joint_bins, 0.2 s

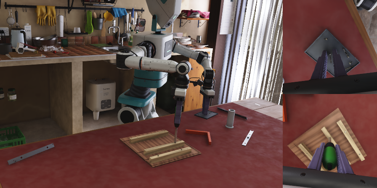R joints 91 93 -90 93 -90 92 -7, 349 -573 158, -2 -1 -100, 12 -99 1, 30. L joints 74 9 -95 85 -105 81 -72, 427 -17 19, 1 0 -100, -49 87 -1, 16. Torso joints 349. Base. Camera 589 -1949 702, -29 91 -29, 95 31 5

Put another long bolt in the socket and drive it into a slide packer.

128 128 128 128 128 128 128 0 129 127 129 127 130 130 127 25 128 128 128 128
